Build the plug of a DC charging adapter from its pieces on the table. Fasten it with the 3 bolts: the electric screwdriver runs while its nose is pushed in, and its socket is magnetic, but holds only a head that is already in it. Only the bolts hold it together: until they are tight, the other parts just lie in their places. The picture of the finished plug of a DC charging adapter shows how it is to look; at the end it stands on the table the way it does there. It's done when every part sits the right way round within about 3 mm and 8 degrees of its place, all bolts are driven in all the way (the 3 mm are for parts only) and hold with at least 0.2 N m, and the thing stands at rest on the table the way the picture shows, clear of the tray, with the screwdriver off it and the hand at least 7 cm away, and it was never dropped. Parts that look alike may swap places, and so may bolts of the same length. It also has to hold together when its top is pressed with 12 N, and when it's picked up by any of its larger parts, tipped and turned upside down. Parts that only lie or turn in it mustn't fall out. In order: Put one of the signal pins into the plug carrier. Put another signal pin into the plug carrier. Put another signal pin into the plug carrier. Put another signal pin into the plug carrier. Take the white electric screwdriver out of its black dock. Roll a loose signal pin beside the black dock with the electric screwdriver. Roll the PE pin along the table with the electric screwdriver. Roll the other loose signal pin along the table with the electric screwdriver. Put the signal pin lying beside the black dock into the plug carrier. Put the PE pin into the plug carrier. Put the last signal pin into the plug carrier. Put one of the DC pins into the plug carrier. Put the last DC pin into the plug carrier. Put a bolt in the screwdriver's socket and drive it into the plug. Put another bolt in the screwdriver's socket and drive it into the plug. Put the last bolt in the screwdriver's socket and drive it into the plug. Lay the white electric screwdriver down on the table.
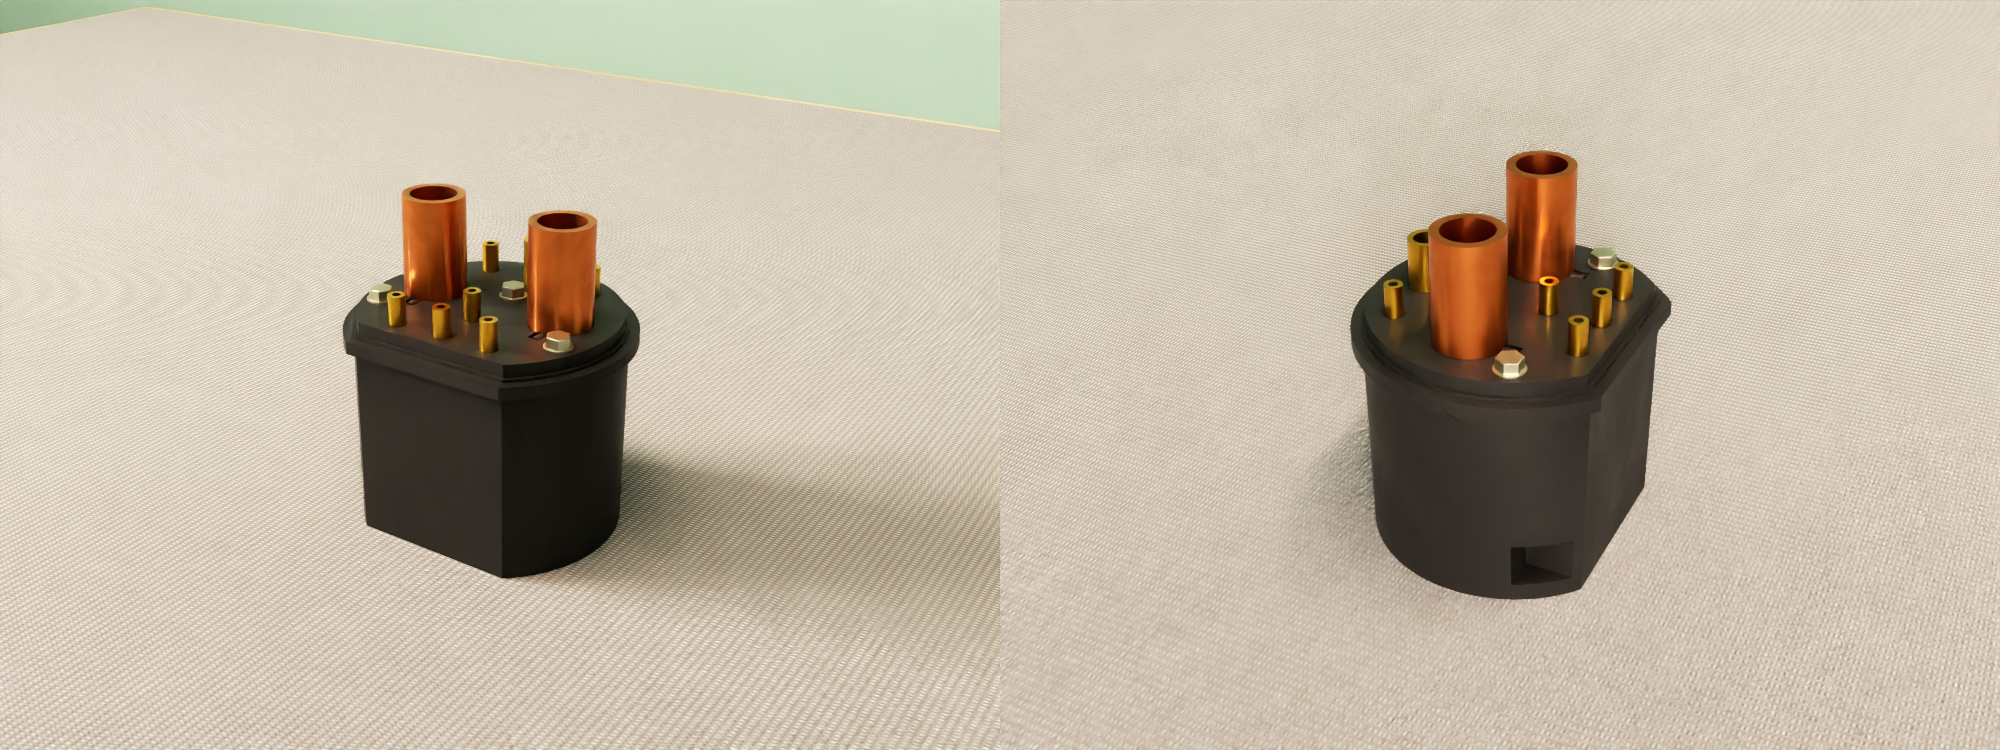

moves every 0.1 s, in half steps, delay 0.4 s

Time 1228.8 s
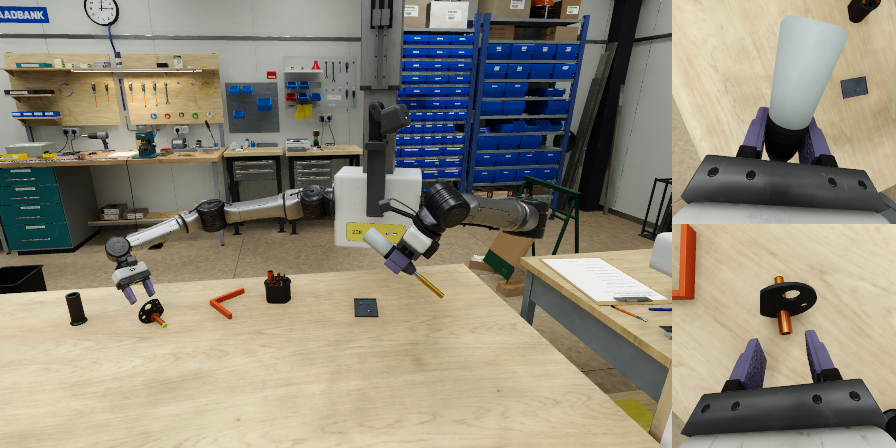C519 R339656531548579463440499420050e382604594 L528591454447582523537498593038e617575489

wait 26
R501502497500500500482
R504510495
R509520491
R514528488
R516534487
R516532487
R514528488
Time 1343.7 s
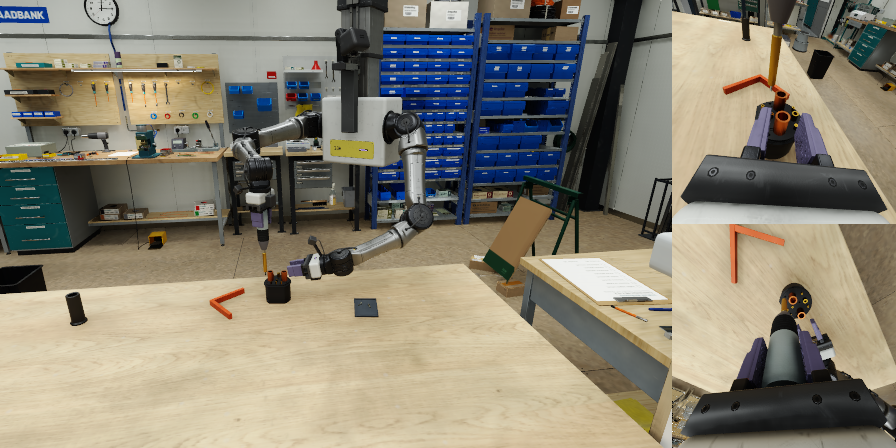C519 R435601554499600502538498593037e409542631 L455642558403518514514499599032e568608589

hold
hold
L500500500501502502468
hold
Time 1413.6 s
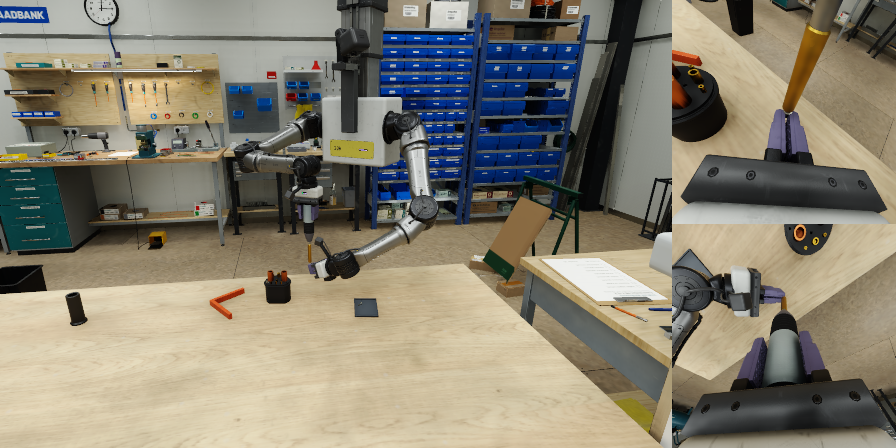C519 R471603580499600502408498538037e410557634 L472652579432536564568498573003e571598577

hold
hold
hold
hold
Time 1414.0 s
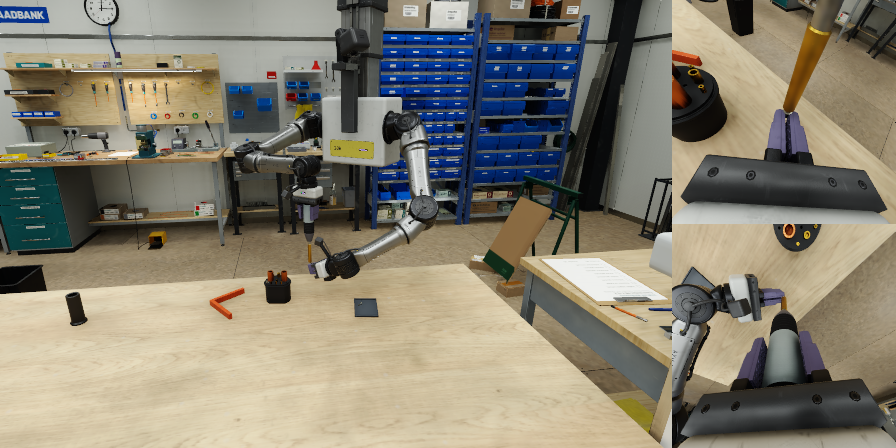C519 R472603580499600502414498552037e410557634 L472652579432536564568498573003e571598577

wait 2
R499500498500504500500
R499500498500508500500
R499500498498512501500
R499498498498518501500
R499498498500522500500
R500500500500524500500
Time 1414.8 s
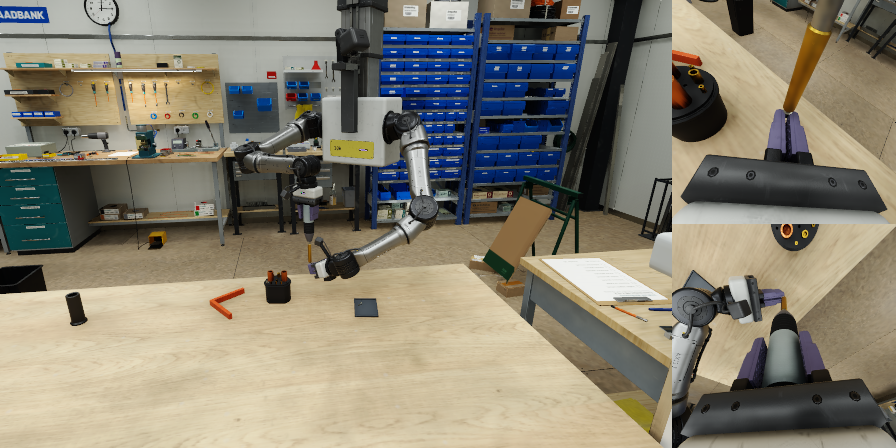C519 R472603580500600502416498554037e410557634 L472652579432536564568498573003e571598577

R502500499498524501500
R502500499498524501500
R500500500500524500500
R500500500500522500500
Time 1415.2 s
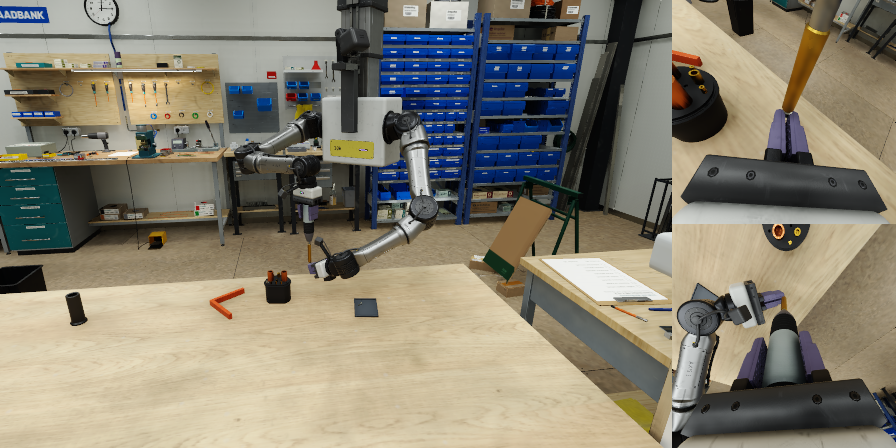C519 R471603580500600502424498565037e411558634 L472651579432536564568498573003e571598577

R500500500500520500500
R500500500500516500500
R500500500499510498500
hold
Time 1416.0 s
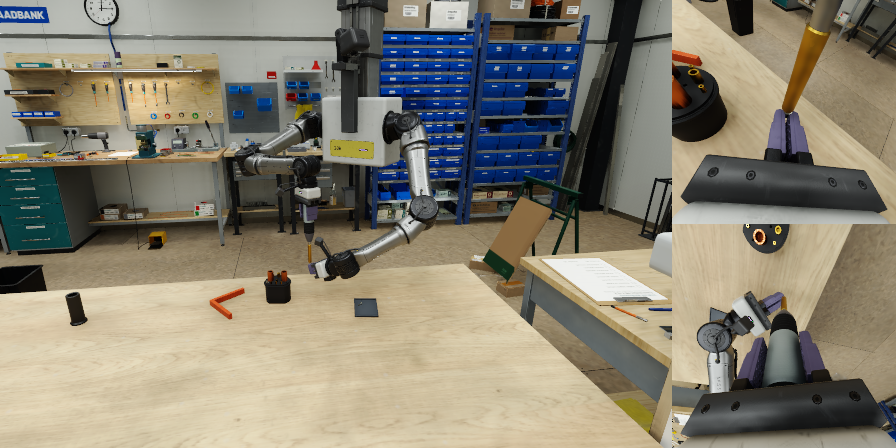C519 R472603580500600502446499584037e411560635 L472652579433536564568498573003e571598577

hold
R500500500500504500500
R500500500500510500500
R500498500500516500500
R500498500500522500500
R500500500500524500500
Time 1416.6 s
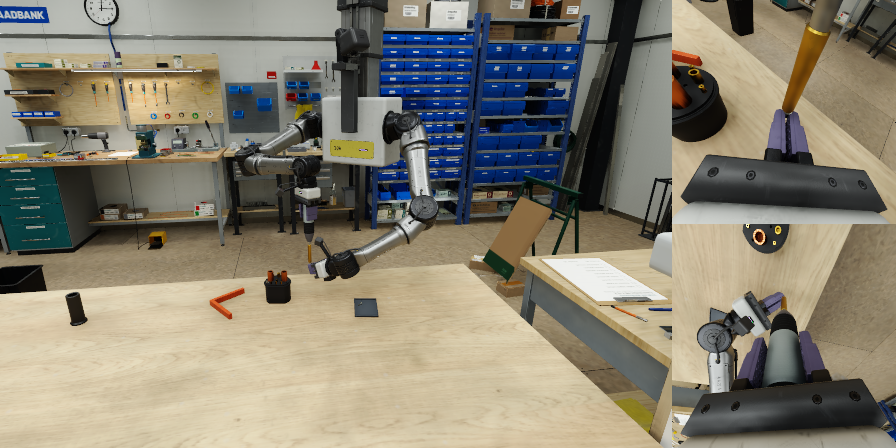C519 R472603580500600502445498584037e411560635 L472652579432536564568498573003e571598577

R501500502500524500500
R500500500500522500500
R500498500500522500500
R499498498500524500500
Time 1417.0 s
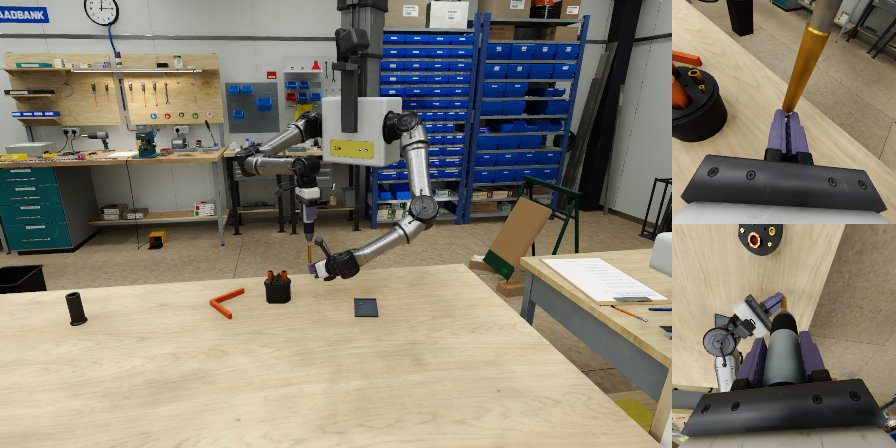C519 R472603579500600502455498589037e411561635 L472651579432536564568498573003e571598577

R499500498500522500500
R499500498500518500500
R500500500498512501500
R500498500498506501500
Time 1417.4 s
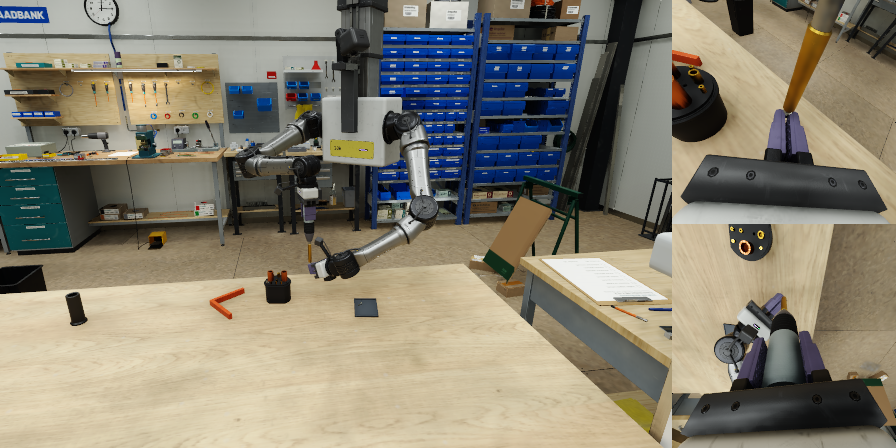C519 R472603580501600502472498596037e411562635 L472652579432536564568498573003e571598577

hold
R499500498
hold
hold
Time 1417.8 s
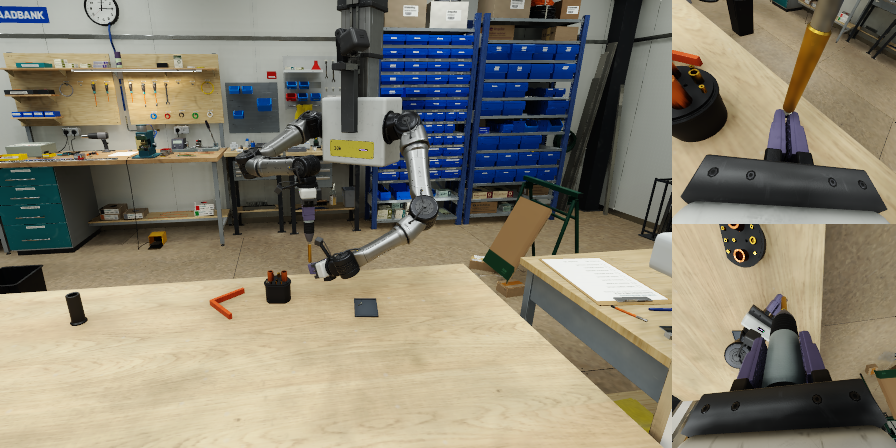C519 R472603579501600502485499599037e412563636 L472652579432536564568498573003e571598577

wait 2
R500498500
R499494498
R497488499
R497480499
R499472498
R501472497
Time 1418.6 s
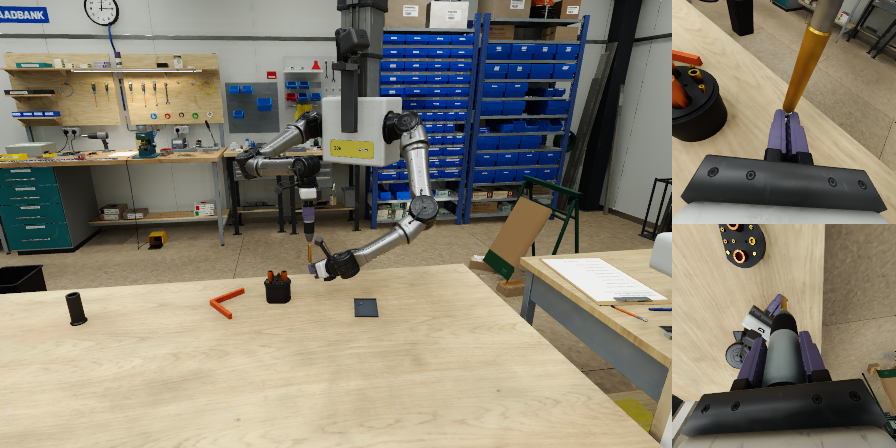C519 R472603579501600502486499599037e412563636 L472652579432536564568498573003e571598577

R502474499
hold
R500494500 L500502500
hold
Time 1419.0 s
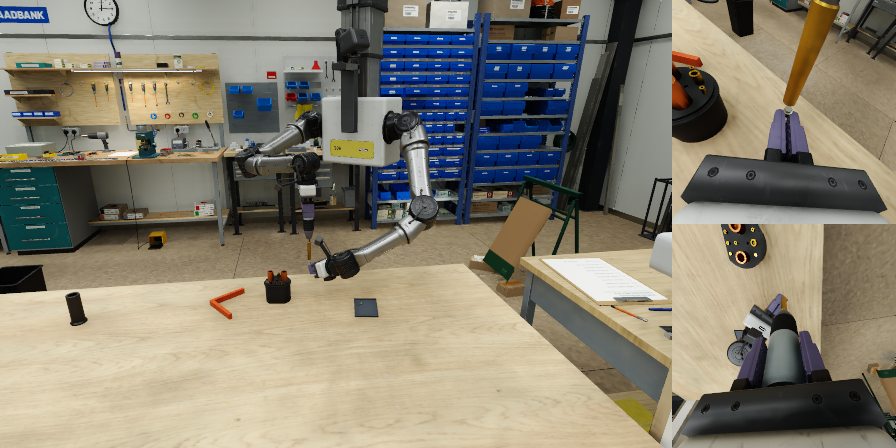C519 R471600579501600501486499599037e411562635 L472651579432536564568498573003e571598577

hold
hold
hold
hold
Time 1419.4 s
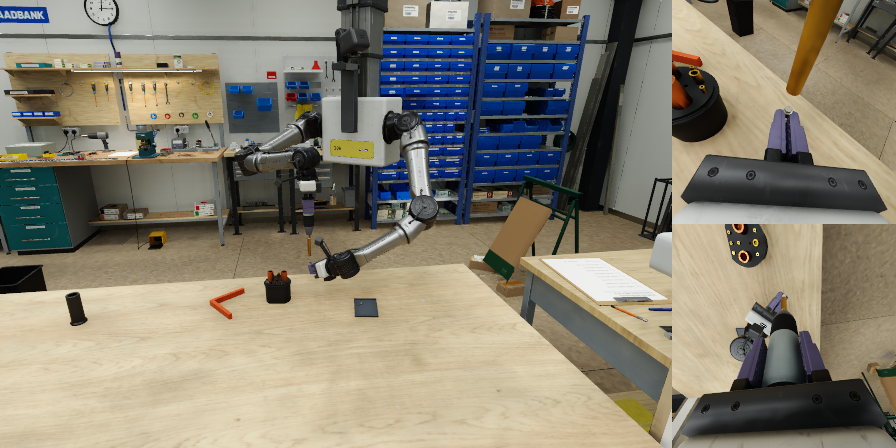C519 R472597579501600501486499599037e411560635 L472652579432536564568498573003e571598577

hold
hold
hold
hold
hold
hold
hold
hold
hold
hold
hold
R500496500
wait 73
R500502500
R500510500
R500516500
R502518499
R501516497500502500500
R501512497
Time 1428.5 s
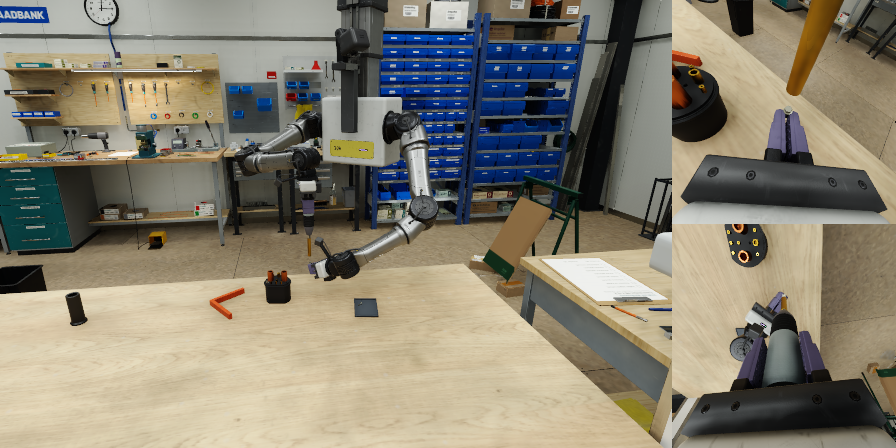C519 R472598579501600501486499599037e411560635 L472652579432536564568498573003e571598577

R500508500 L499498498
R500502500
hold
hold
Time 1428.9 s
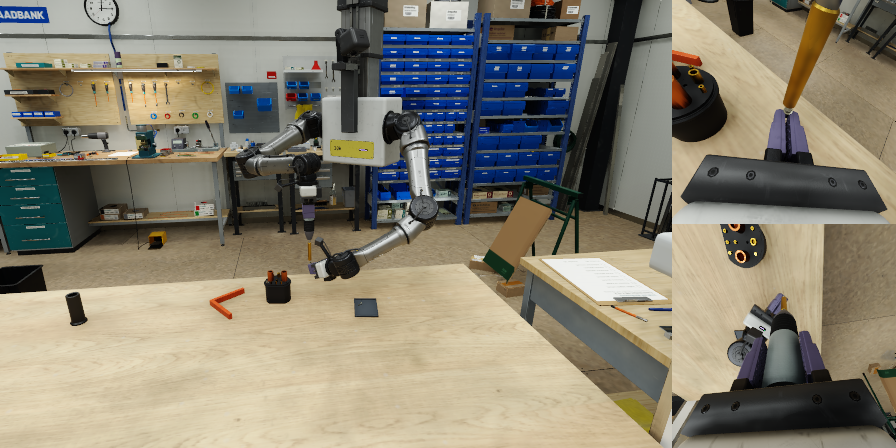C519 R472602579501600501486499599037e412562635 L472652579432536564568498573003e571598577

hold
hold
hold
R501498502
R503498501
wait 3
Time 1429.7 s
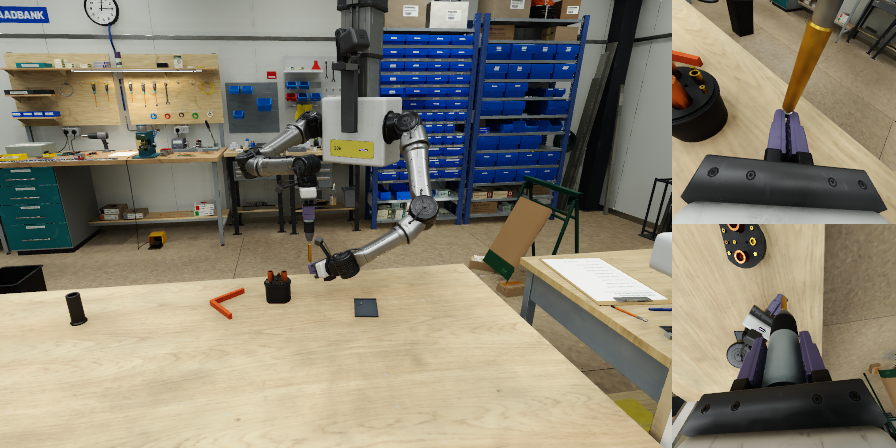C519 R472603579501600501487499599037e412563635 L472651578432536564568498573003e571598577

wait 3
R500498500
R500500500
R500502500
R498502501
R497502499
hold
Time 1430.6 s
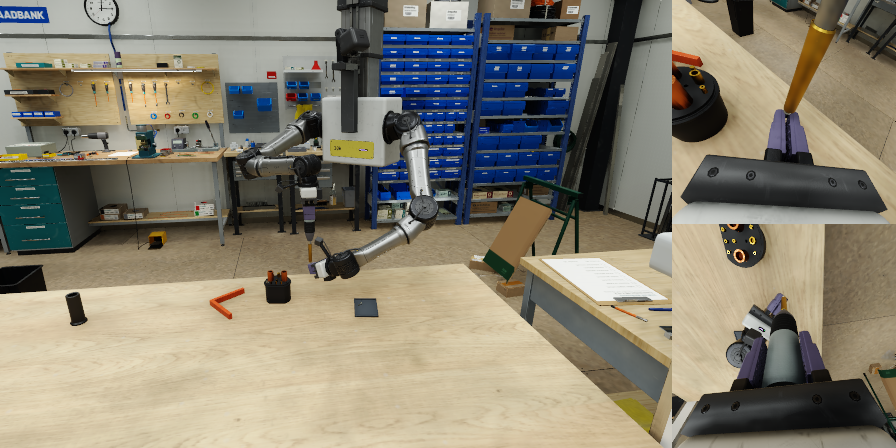C519 R472603579501600501487499599037e412563635 L472651578432536564568498573003e571598577

R500500500
hold
hold
hold
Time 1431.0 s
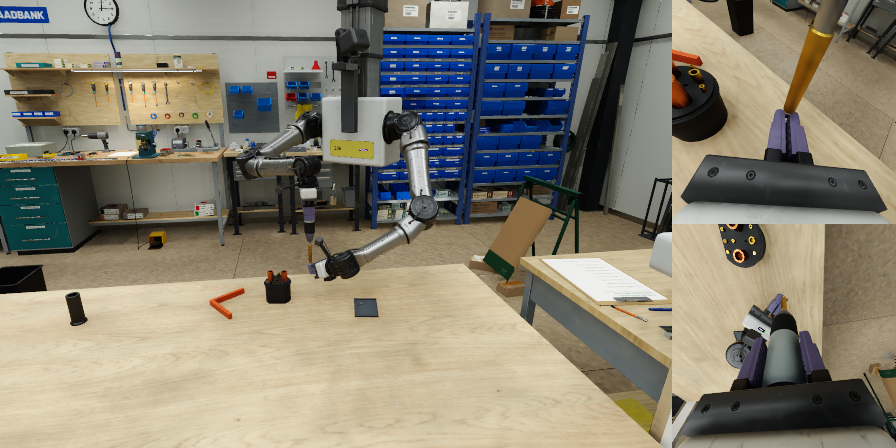C519 R472603579501600501486499599037e412564636 L472652579432536564568498573003e571598577

hold
R500500500502494499500
R500500500502490499500
R500500500500484500500
R500500500500478500500
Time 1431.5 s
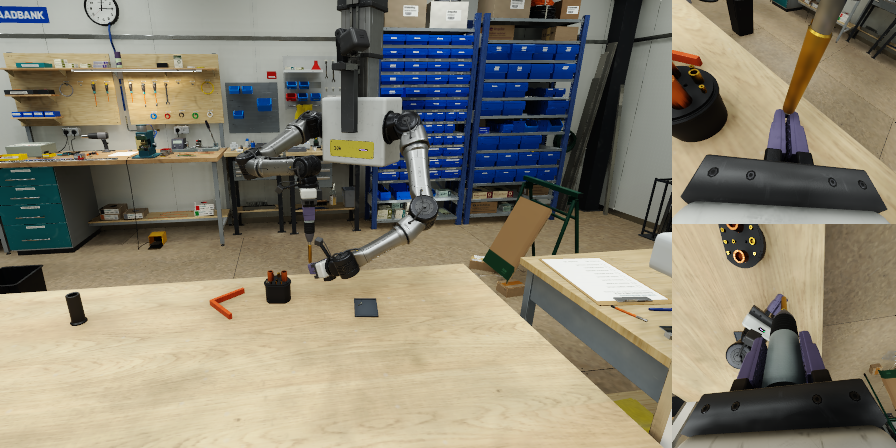C519 R472603579501600501487499599037e412564636 L472652579432536564568498573003e571598577

R500500500502476499500
R500500500502478499500
R500500500500478500500
R500500500500476500500
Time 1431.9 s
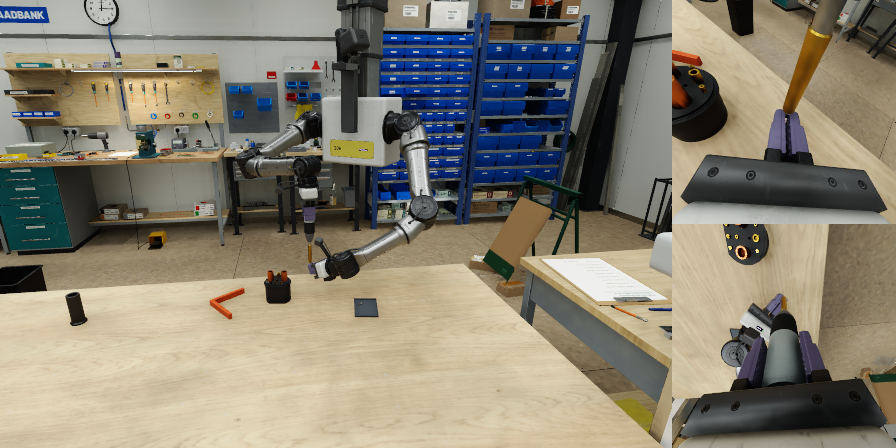C519 R472604579500600501477499597037e412563635 L472652579432536564568498573003e571598577

R500500500502476499500
R500500500502478499500
R500500500500482500500
R500500500500486500500
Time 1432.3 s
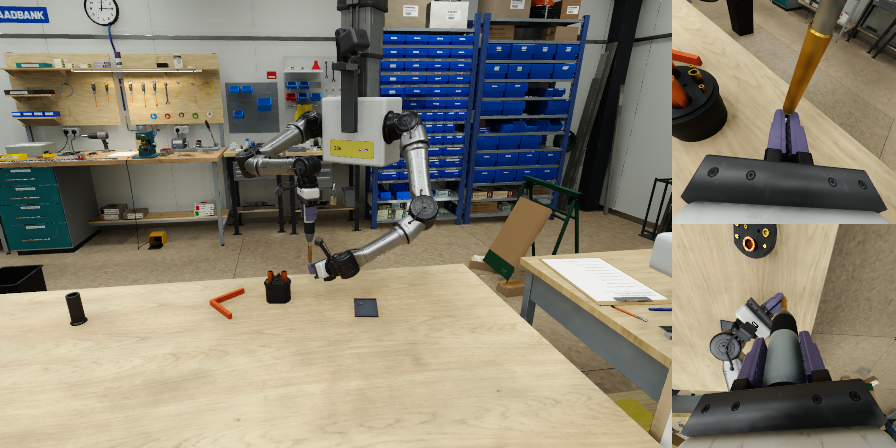C519 R472604580500600501461499592037e411562635 L472652579432536564568498573003e571598577

R500500500
hold
hold
hold
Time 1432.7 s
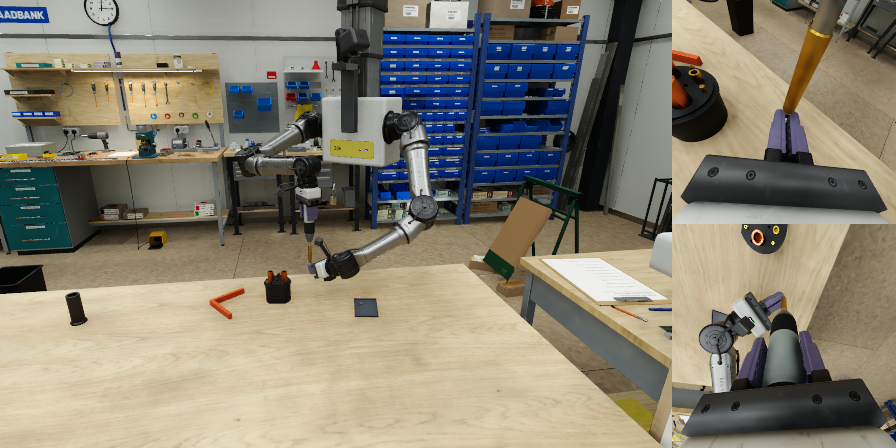C519 R472603580500600501447499585037e411561635 L472652579432536564568498573003e571598577

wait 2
R500500500502498499500
R502500499502492499500
R502500499502486499500
R502500499500480500500
R500500500499478498500
R500500500501476497500e497490499
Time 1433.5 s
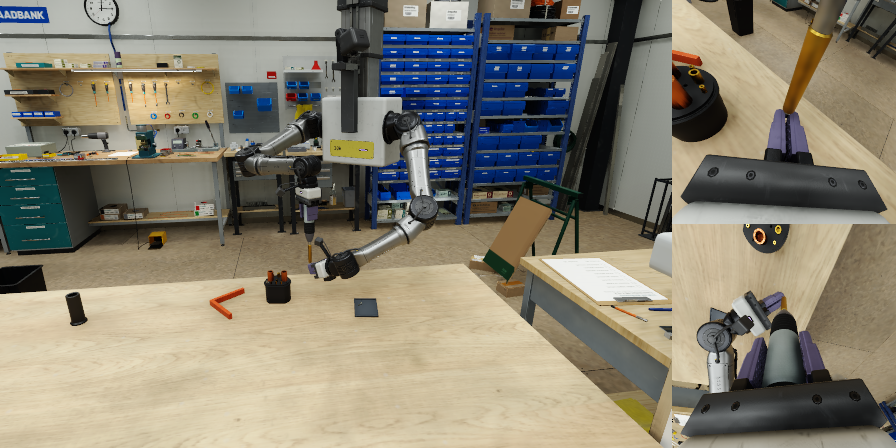C519 R472603580500600501445499584037e411561635 L472652579433536564568498573003e571598577

R501498497502476499500
R501498497500476500500
R502500499499478498500
R500500500499478498500
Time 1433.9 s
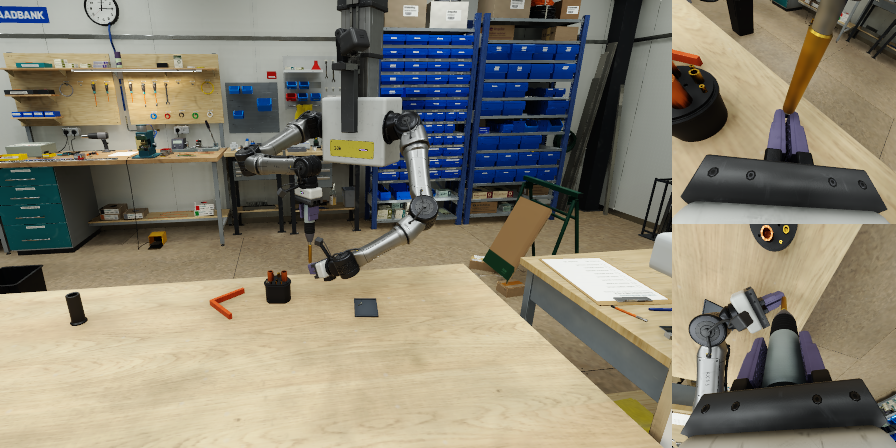C519 R472604580499600501435498576037e411560635 L472652578432536564568498573003e571598577

R500500500499480498500
R500500500499484498500
hold
hold
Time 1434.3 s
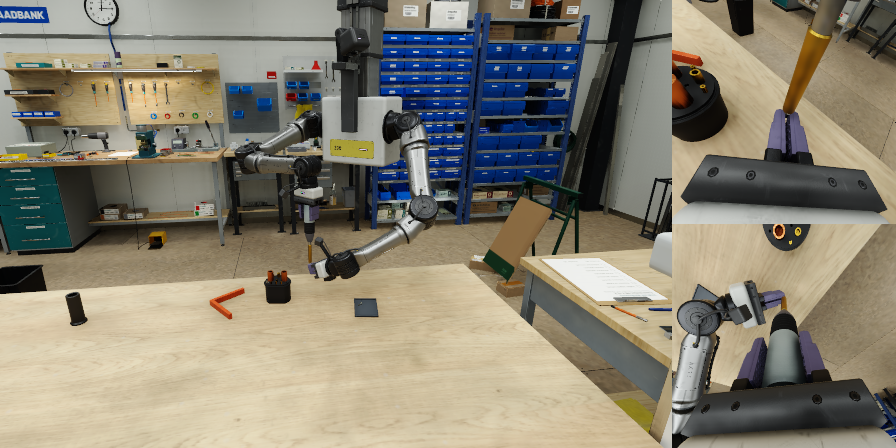C519 R472603580499600502422498563037e411558634 L472652578432536564568498573003e571598577

R502496499502498499500
hold
hold
hold
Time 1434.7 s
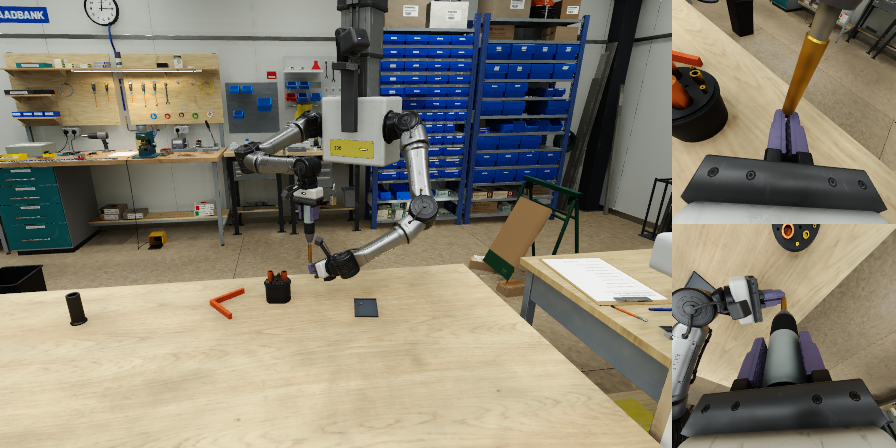C519 R472604580499600501416498554037e411558634 L472651578432536564568498573003e571598577

L500502500500500500514
R500498500 L500502500500500500509
R502500499
hold
hold
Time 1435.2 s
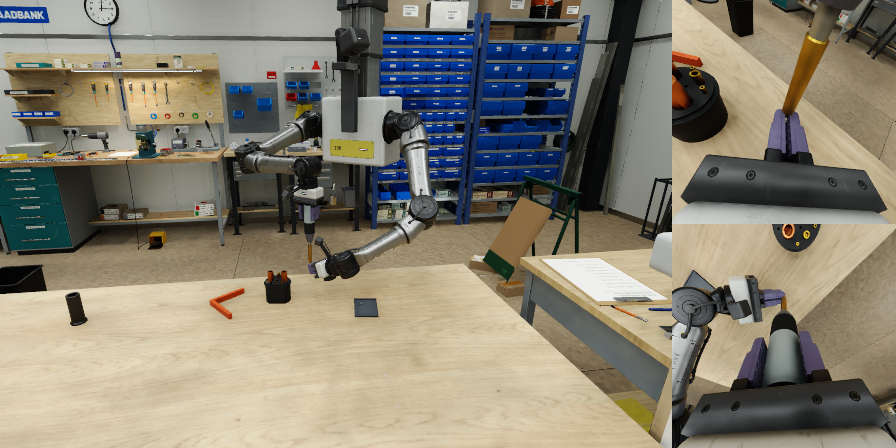C519 R472604580499600502415498553037e411558634 L472651579432536564568498573003e571598577

hold
hold
hold
hold
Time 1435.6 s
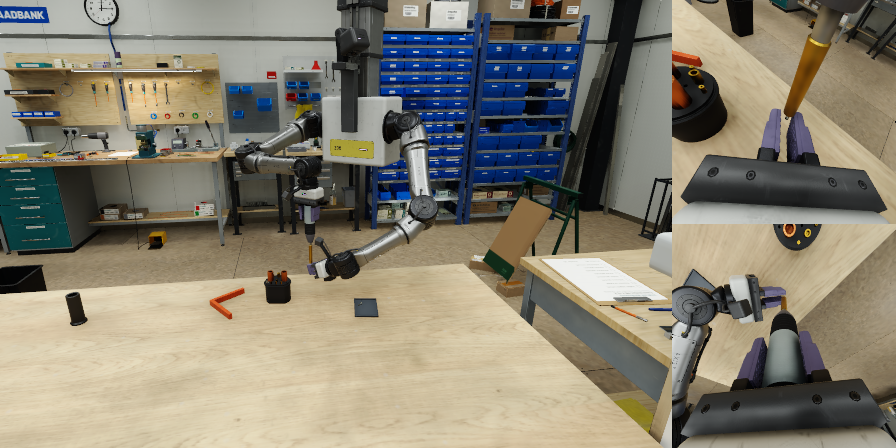C519 R472604580499600502415498553037e411558634 L472652579432536564568498573012e571598577

hold
hold
hold
hold
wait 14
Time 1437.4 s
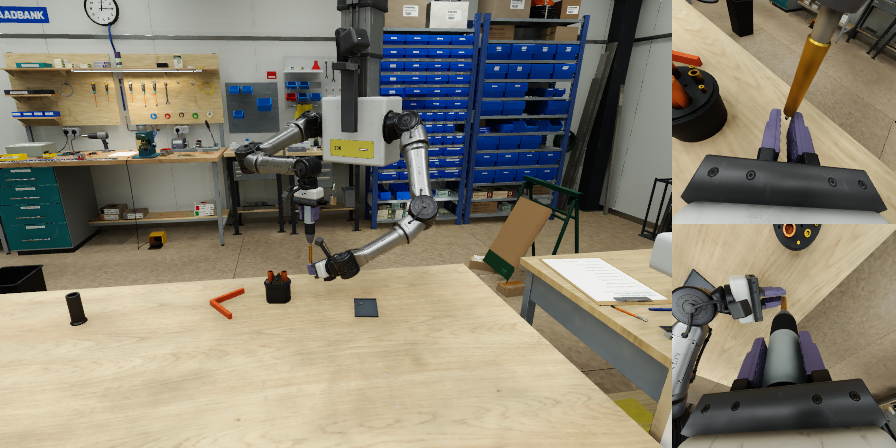C519 R472604580499600502415498553037e411558634 L472652579432536564568498573012e571598577

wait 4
R500496500
R498484501
R496472500
R482462489500502500500
R464462477500504500500 L499498498500498500520
R442474461500506500500 L493494492500496500500
R426490450498506501500 L488488484501494502500
R420496444498508501500 L479476471504488507500
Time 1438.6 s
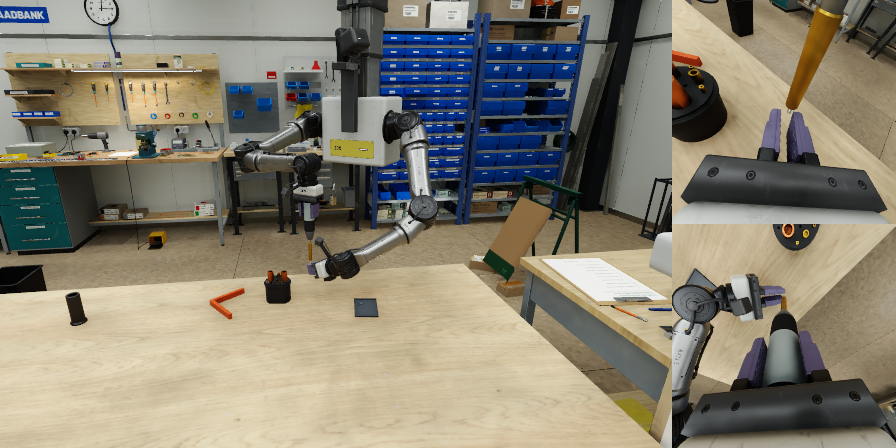C519 R472601580499600502415498553037e411557634 L472652579432536564568498573012e571598577

R421496445500508500500 L469466458508480510500
R432502451500506500500 L460464445509476511500
R446512461498504501500 L453466437507472512500
R469520478 L452478435505472513500
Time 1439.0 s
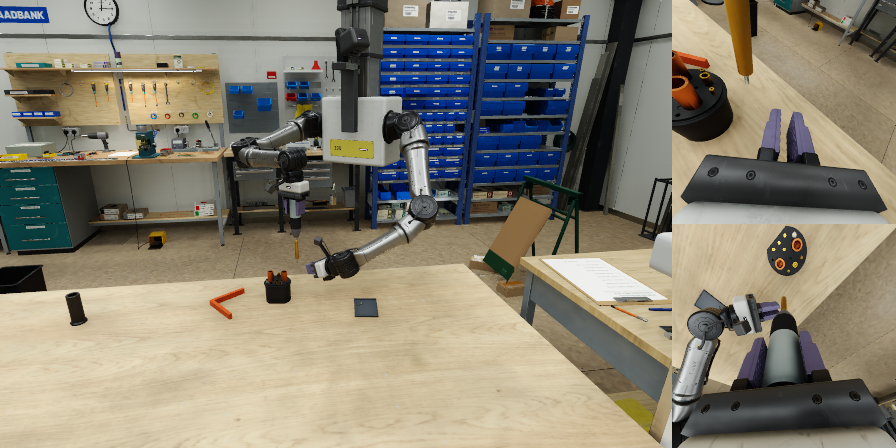C519 R458597571499600502418498557037e408552635 L471650576430535562566498575016e571598577

R489522492 L456492442507474512500
R500514500500500500500 L468500459506480510500
L482500476501488506500
L493500488499494503500
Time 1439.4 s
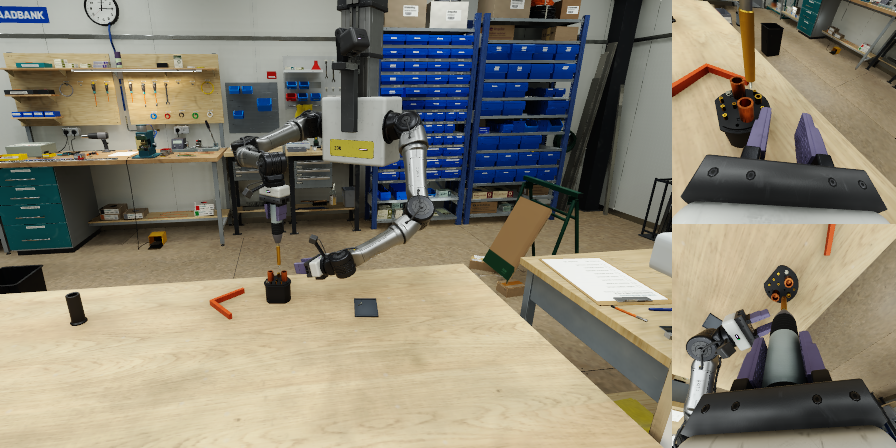C519 R445598562500600502420499560037e408551634 L462642564417525550551498586032e567598578

hold
hold
L500500500
hold
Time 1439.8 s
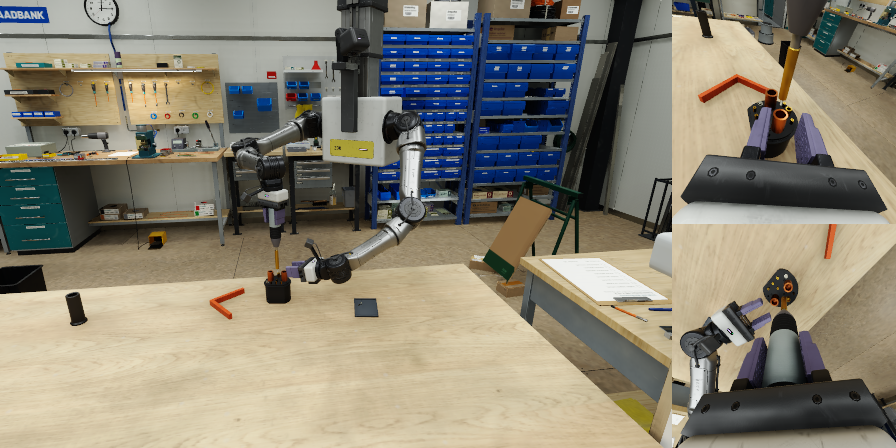C519 R444601562500600502420499560037e408553635 L456642557410518540540499592032e560600580

hold
hold
hold
hold
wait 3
